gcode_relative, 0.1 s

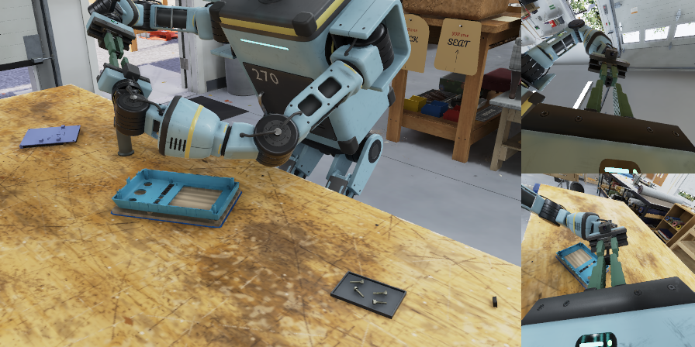R 475 -210 324, 40 85 -34, 86 -21 47, 10. L 490 -174 311, -40 -85 35, 86 -21 47, 19. Base. Camera 1108 933 597, -63 -64 -44, -71 71 -1

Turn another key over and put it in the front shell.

T1 G91 G1 X0.0 Y0.0 Z0.0 A0.0 B0.0 C0.0 S7.0
T2 G91 G1 X-0.4 Y-2.6 Z0.6
